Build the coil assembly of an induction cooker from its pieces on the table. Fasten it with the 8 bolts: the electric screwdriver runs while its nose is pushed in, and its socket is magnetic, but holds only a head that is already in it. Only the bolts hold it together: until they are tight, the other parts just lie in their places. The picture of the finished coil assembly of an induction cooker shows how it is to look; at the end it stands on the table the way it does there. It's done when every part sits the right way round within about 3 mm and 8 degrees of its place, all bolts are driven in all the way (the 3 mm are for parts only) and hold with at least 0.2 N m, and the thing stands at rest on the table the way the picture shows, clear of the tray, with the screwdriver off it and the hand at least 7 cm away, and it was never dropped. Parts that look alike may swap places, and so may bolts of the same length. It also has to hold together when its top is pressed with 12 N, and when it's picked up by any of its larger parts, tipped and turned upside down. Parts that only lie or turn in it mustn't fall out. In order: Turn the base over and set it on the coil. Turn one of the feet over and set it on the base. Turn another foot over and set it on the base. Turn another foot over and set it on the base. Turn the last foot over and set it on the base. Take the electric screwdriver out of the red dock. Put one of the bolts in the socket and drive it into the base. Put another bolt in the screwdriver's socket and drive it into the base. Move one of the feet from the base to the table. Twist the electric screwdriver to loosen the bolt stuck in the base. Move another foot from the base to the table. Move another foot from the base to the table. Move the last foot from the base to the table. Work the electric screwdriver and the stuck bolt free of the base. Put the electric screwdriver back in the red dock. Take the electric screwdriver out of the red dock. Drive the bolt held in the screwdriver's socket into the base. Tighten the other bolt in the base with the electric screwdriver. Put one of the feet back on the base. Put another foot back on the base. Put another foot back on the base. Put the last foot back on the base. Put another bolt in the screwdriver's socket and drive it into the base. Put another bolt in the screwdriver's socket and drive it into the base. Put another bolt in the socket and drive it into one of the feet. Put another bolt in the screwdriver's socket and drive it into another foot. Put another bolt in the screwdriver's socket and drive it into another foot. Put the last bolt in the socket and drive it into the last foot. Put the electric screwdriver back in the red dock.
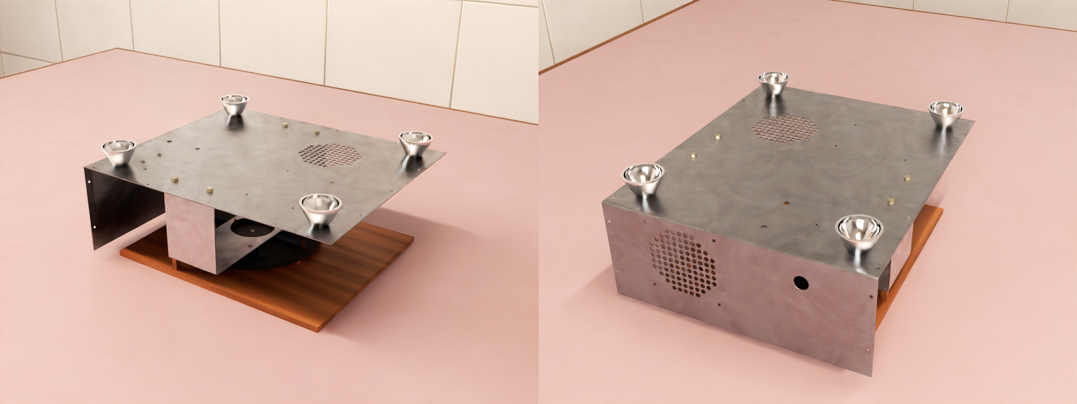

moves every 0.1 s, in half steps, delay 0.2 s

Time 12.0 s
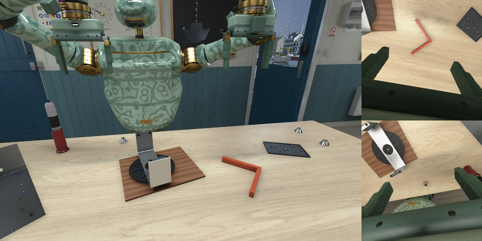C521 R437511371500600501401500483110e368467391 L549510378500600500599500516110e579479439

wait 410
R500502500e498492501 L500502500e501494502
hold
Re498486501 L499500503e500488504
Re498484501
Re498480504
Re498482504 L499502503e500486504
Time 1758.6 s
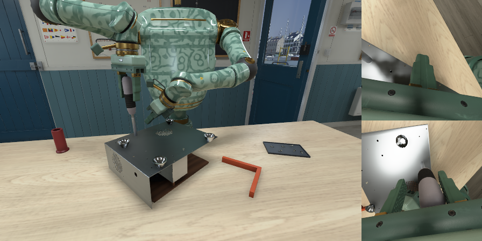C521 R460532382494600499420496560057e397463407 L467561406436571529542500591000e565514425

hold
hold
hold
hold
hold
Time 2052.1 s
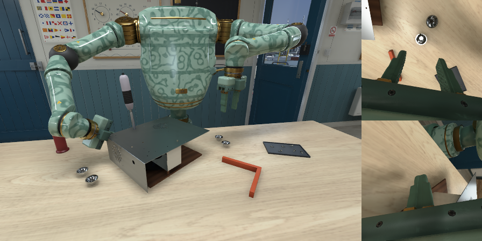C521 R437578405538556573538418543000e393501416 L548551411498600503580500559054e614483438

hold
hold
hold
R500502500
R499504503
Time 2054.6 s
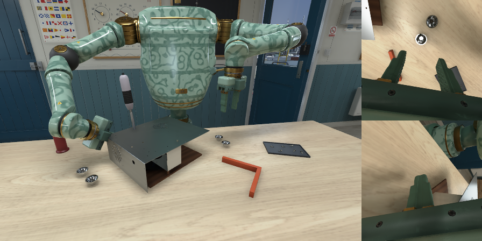C521 R437578405538556573538418543000e393501416 L548551411498600503580500559054e614483438

hold
hold
hold
hold
hold
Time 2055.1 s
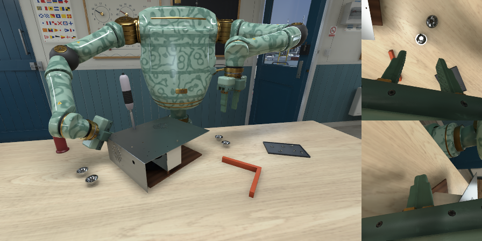C521 R437578405538556573538418543000e393501416 L548551411498600503580500559054e614483438

hold
hold
hold
hold
hold
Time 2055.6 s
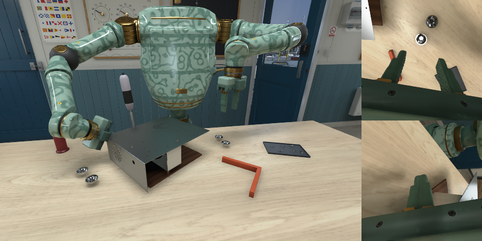C521 R437578405538556573538418543000e393501416 L548551411498600503580500559054e614483438

hold
hold
hold
hold
hold
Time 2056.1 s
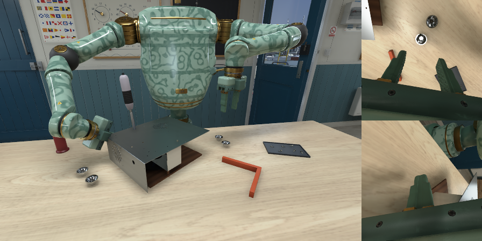C521 R437578405538556573538418543000e393501416 L548551411498600503580500559054e614483438

hold
hold
R501496502
R499494503
R498492501
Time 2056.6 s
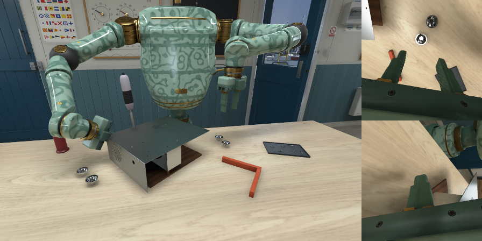C521 R437578405538556573538418543000e393501416 L548551411498600503580500559054e614483438

R500490500
R500490500
R500492500
hold
hold
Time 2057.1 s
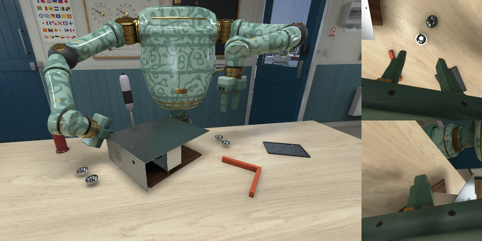C521 R437576405538556573538418543000e392499416 L548551411498600503580500559054e614483438

hold
hold
hold
hold
hold
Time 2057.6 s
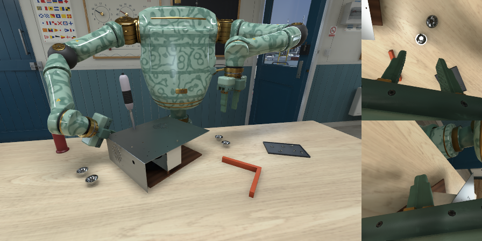C521 R437576405538556573538418543000e392499416 L548551411498600503580500559054e614483438

hold
hold
hold
hold
hold
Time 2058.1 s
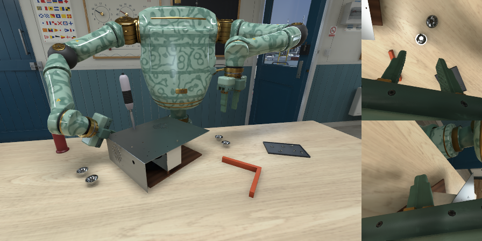C521 R437576405538556573538418543000e392499416 L548551411498600503580500559054e614483438

hold
hold
hold
hold
hold
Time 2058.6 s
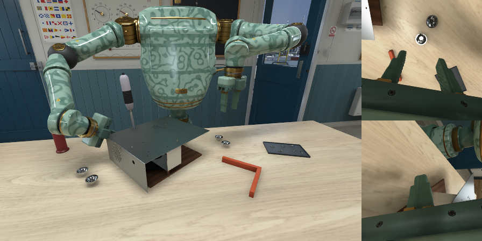C521 R437576405538556573538418543000e392499416 L548551411498600503580500559054e614483438

hold
hold
hold
hold
hold
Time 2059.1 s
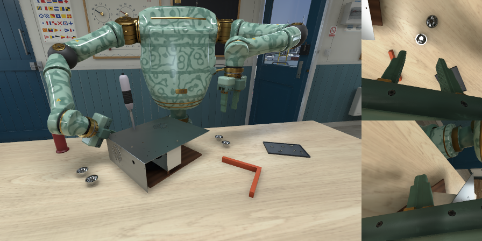C521 R437576405538556573538418543000e392499416 L548551411498600503580500559054e614483438

hold
hold
hold
hold
hold
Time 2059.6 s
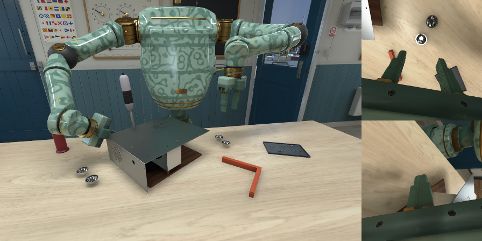C521 R437576405538556573538418543000e392499416 L548551411498600503580500559054e614483438

hold
hold
hold
hold
hold
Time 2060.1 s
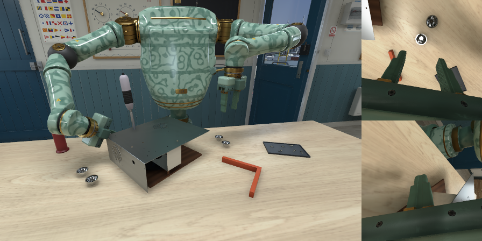C521 R437576405538556573538418543000e392499416 L548551411498600503580500559054e614483438

hold
hold
hold
hold
hold
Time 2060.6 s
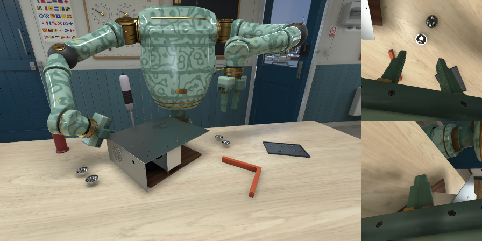C521 R437576405538556573538418543000e392499416 L548551411498600503580500559054e614483438

hold
hold
hold
hold
hold
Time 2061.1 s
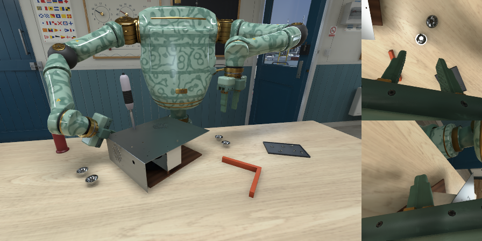C521 R437576405538556573538418543000e392499416 L548551411498600503580500559054e614483438

hold
hold
hold
hold
hold
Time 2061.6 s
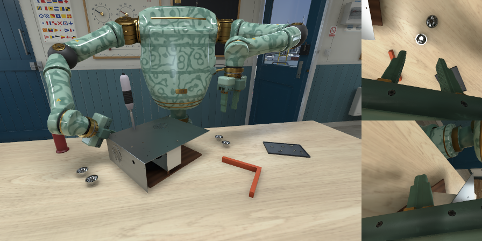C521 R437576405538556573538418543000e392499416 L548551411498600503580500559054e614483438

hold
hold
hold
hold
hold
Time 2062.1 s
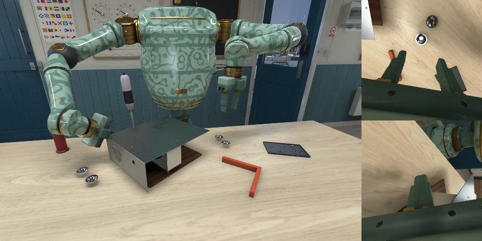C521 R437576405538556573538418543000e392499416 L548551411498600503580500559054e614483438

hold
hold
hold
R500496500
R496490493
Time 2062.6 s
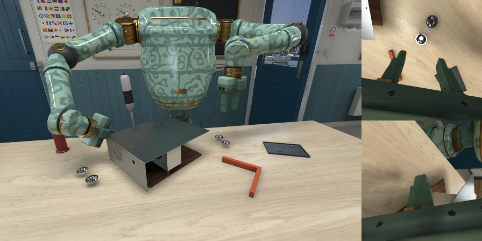C521 R437576405538556573538418543000e392499416 L548551411498600503580500559054e614483438

R492482486
R489474481
R487466478498500501540
R489460478493498500540
R494456485487496498540
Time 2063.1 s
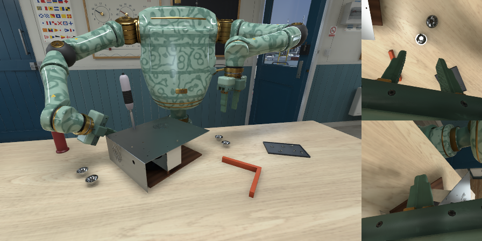C521 R435570401538557573538419544016e391496415 L548551411498600503580500559054e614483438

R498448492478492499524
R502438496472488500500
R506434499469488500500
R505432497469486500500
R502432496469484500500
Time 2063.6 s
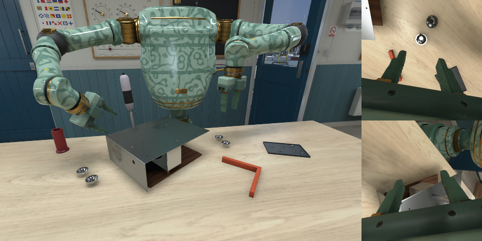C521 R435555398533572561533430564064e381485421 L548551411498600503580500559054e614483438

R503432498469484502500
R504432500469484502500
R508432502472484503500
R514436503473484505500
R518438503471482506500
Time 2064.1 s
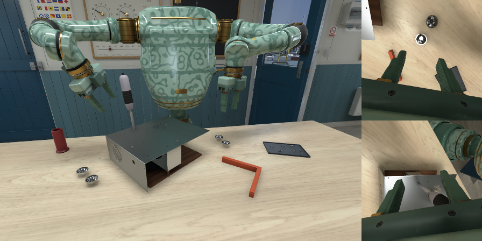C521 R436534398522589539522457587064e374475428 L548551411498600503580500559054e614483438

R524434502471480506500
R527432502474480506500
R530434503475482508500
R530438503473482509500e514464485
R529440506473480509500
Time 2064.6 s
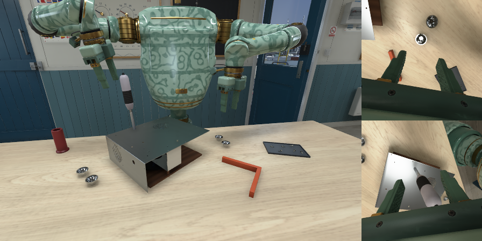C521 R443517399511598515507484598064e374468427 L548551411498600503580500559054e614483438

R526444508476482510500
R524462504482486509500
R521482499487488505500
R512504500493494504500
R505518501498498501500
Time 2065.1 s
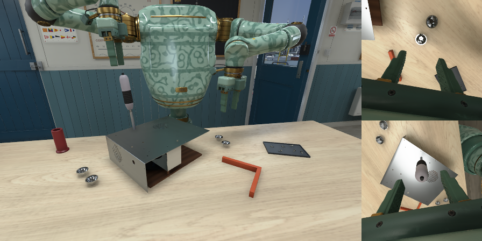C521 R449507399502600497493503600064e379460422 L548551411498600503581500559054e614482439

R502514503
hold
R500500500
hold
hold
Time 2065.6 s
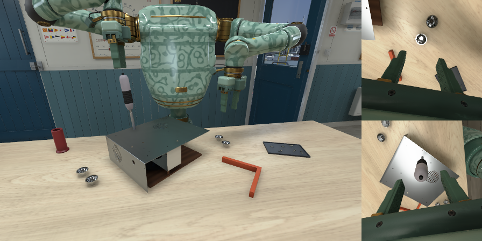C521 R450509400502600497493503600064e380461422 L548551411498600503580500559054e614482439

hold
hold
hold
hold
hold
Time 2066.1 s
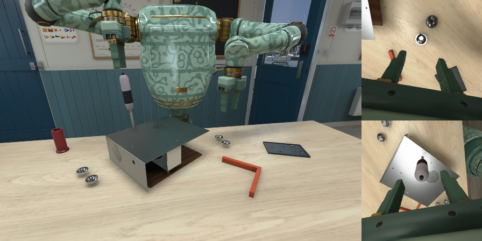C521 R450509400502600498493503600064e380461422 L548551411498600503580500559054e614482439

hold
hold
hold
hold
hold
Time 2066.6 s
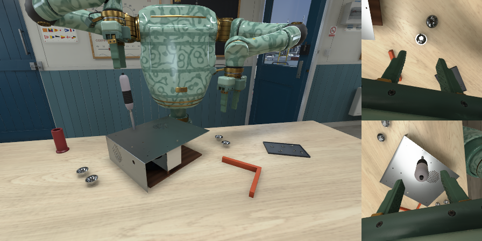C521 R450509400502600498493503600064e380461422 L548551411498600503580500559054e614482439

hold
hold
hold
hold
hold
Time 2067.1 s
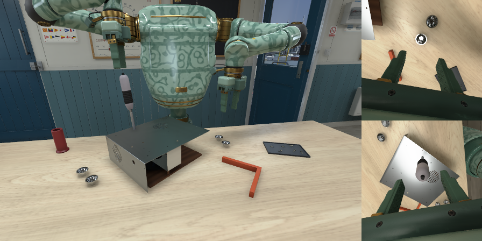C521 R450509400502600498493503600064e380461422 L548551411498600503580500559054e614482439

hold
hold
hold
R501502502
R503514501
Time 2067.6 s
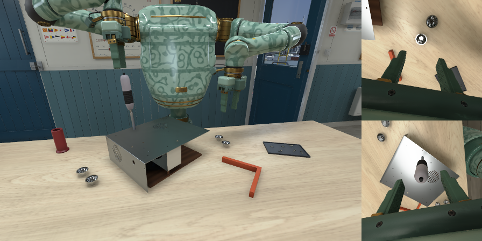C521 R450509400502600497493503600064e380461422 L548551411498600503580500559054e614482439

R506526499
R506538499
R508546498
R506548499500498500500
R504548500
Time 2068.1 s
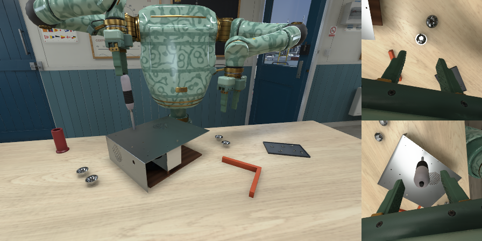C521 R451518399502600498493502600064e381465420 L548551411498600503580500559054e614482439

R504548502499500498500
R504546502
R503538501
R503526501
R503512501
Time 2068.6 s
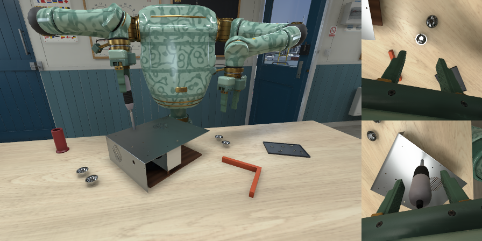C521 R453530399503600498492502600064e381471419 L548551411498600503580500559054e614482439

hold
hold
hold
hold
hold
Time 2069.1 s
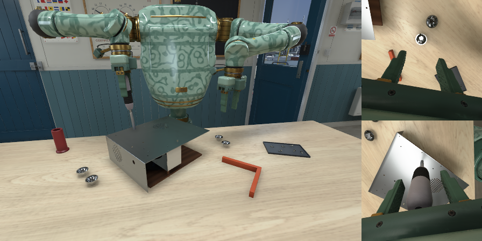C521 R453532399503600498492503600064e382472419 L548551411498600503580500559054e614482439

hold
hold
hold
hold
hold
